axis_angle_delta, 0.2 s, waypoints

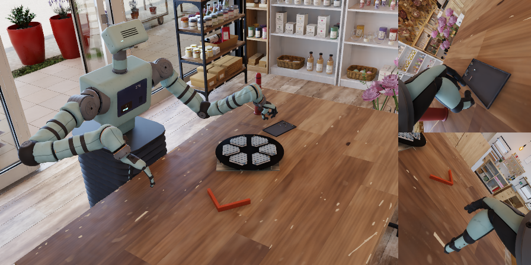R 454 -319 149, 1 0 -100, 98 17 1, 81, tips 13 -11 103, 18 87 105, 3 89 105. L 552 488 62, -9 8 -99, -48 -88 -3, 6, tips 15 -26 90, 15 -53 92, 6 -36 62. Base. Camera 1399 -1148 1007, -55 69 -48, 80 59 -7

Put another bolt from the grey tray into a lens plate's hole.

right position: 0.0 0.0 0.0; thumb: 0.0 0.0 0.0; index: 0.0 0.1 -0.1; middle: 0.0 0.0 0.0
left position: 0.3 1.4 -0.7; rotation: -0.12 -0.47 0.87 9.2; gripper: 0.6; thumb: 0.0 0.0 0.0; middle: 0.0 0.0 -0.1
base: 0.0 0.0 0.0
